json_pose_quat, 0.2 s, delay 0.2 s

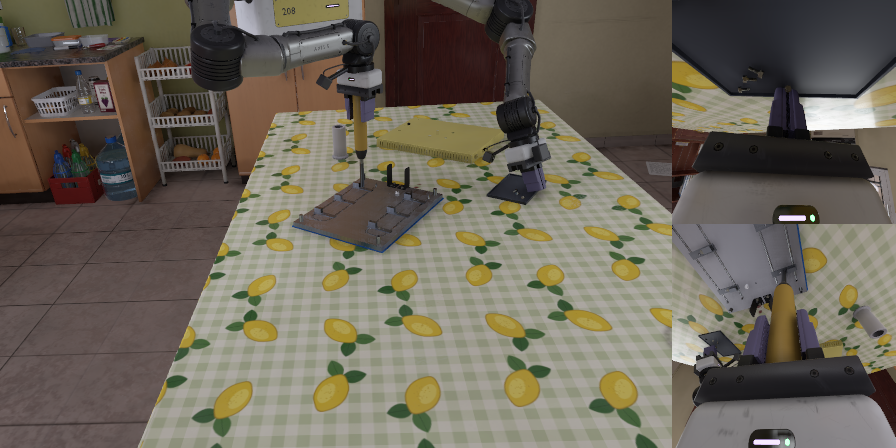R 346 -13 203, 0 0 -100, -93 -37 0, 31. L 585 324 22, 42 7 -90, -17 99 0, 2. Base. Camera 1434 -613 571, -80 38 -47, 46 89 -6
{"right": {"position": [0.346, -0.013, 0.203], "rotation": [0.001, 0.827, -0.562, 0.000], "gripper": 0.031}, "left": {"position": [0.585, 0.324, 0.022], "rotation": [0.219, -0.083, 0.972, 0.017], "gripper": 0.002}, "base": [0.000, 0.000, 0.000]}

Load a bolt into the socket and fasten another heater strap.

{"right": {"position": [0.345, -0.015, 0.199], "rotation": [0.002, 0.828, -0.561, 0.001], "gripper": 0.000}, "left": {"position": [0.584, 0.325, 0.020], "rotation": [0.218, -0.083, 0.972, 0.017], "gripper": 0.000}}
